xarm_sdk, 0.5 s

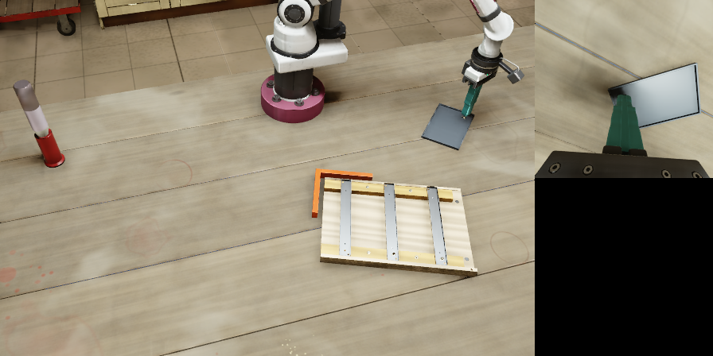R 181 416 790, 0 0 -100, 38 -92 0, 0. Camera 1045 -352 1668, -65 18 -74, 26 97 0
arm.set_servo_cartesian([181.5, 415.6, 789.6, -179.9, 0.0, 22.4])
arm.set_gripper_position(0)

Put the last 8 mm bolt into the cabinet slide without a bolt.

arm.set_servo_cartesian([182.1, 416.5, 780.6, -180.0, -0.1, 22.3])
